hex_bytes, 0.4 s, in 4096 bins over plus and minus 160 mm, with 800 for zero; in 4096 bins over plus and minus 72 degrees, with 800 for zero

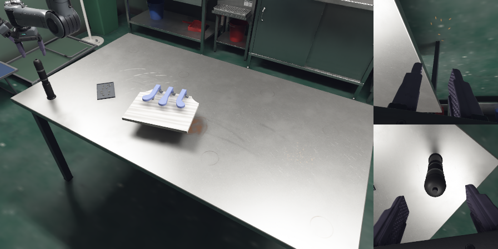R -729 639 1191, 0 100 0, -97 0 -24, 80. L -933 695 1421, 33 91 26, -62 0 78, 38. Base. Camera 900, 1 68 74, 100 -1 0

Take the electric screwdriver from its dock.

8127FA9A780080080068780080080080080080098F800800800
